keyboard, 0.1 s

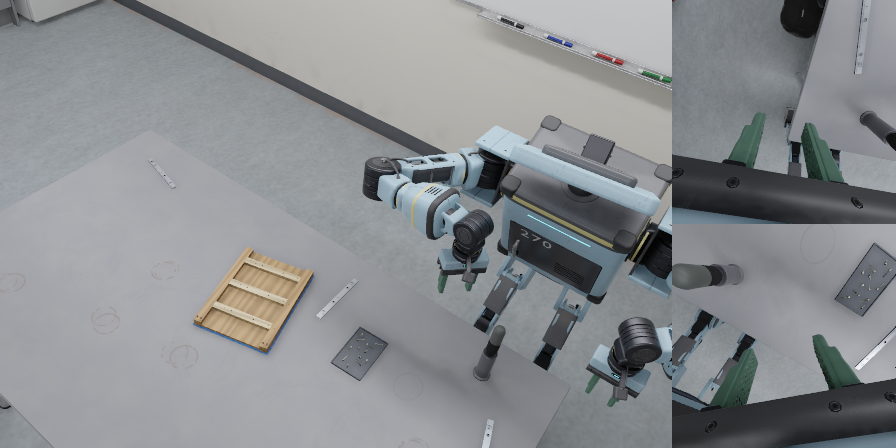R 381 1184 1004, 0 100 1, -99 0 -14, 61. L 676 1199 721, 0 100 0, -79 0 61, 40. Base. Camera 2212, 5 70 71, 100 -7 0

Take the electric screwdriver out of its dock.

R> d19 f1 s12 e3 z4
